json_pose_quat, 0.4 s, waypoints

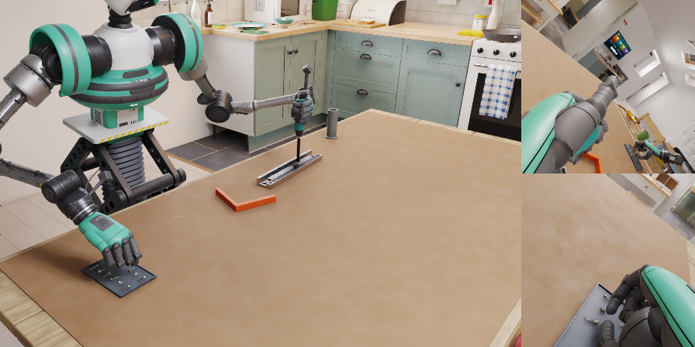R 510 -351 24, 10 13 -99, 97 19 12, 1, tips 17 35 106, 18 59 108, 7 43 74, -10 40 66, -21 39 59. L 405 339 220, -16 -99 1, -99 16 0, 0, tips 65 -95 79, 22 -49 84, 5 -47 84, -11 -43 82, -29 -54 80. Base. Camera 1334 -843 658, -60 69 -41, 75 66 1
{"right": {"position": [0.510, -0.351, 0.024], "rotation": [0.004, -0.632, -0.770, -0.084], "gripper": 0.001, "thumb": [0.017, 0.035, 0.106], "index": [0.018, 0.059, 0.108], "middle": [0.007, 0.043, 0.074], "ring": [-0.010, 0.040, 0.066], "little": [-0.021, 0.039, 0.059]}, "left": {"position": [0.405, 0.339, 0.220], "rotation": [0.543, 0.456, -0.536, 0.458], "gripper": 0.000, "thumb": [0.065, -0.095, 0.079], "index": [0.022, -0.049, 0.084], "middle": [0.005, -0.047, 0.084], "ring": [-0.011, -0.043, 0.082], "little": [-0.029, -0.054, 0.080]}, "base": [0.000, 0.000, 0.000]}

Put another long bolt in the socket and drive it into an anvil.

{"right": {"position": [0.511, -0.348, 0.022], "rotation": [0.021, -0.621, -0.781, -0.064], "gripper": 0.002, "index": [0.018, 0.059, 0.107], "ring": [-0.010, 0.040, 0.065]}, "left": {"position": [0.405, 0.339, 0.217], "rotation": [0.544, 0.454, -0.537, 0.458], "thumb": [0.064, -0.096, 0.080], "index": [0.022, -0.049, 0.080], "middle": [0.005, -0.047, 0.080], "ring": [-0.012, -0.044, 0.080], "little": [-0.030, -0.056, 0.081]}}
